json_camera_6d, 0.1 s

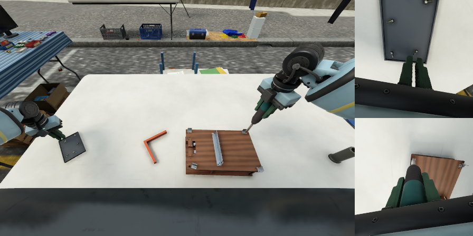R 334 -25 500, 1 62 79, 31 74 -59, 33. L -598 98 650, 1 62 78, -85 43 -32, 7. Base. Camera 611, 0 -62 -78
{"right": {"position": [0.334, -0.025, 0.500], "rotation": [0.949, -0.256, 0.182, 0.314, 0.745, -0.589], "gripper": 0.033}, "left": {"position": [-0.598, 0.098, 0.650], "rotation": [0.534, 0.660, -0.529, -0.846, 0.426, -0.322], "gripper": 0.007}, "base": [0.000, 0.000, 0.000]}

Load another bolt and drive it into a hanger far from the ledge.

{"right": {"position": [0.335, -0.026, 0.499], "rotation": [0.949, -0.258, 0.180, 0.314, 0.745, -0.589], "gripper": 0.000}, "left": {"position": [-0.598, 0.097, 0.650], "rotation": [0.533, 0.660, -0.529, -0.846, 0.425, -0.322], "gripper": 0.009}, "base": [0.000, 0.000, 0.000]}
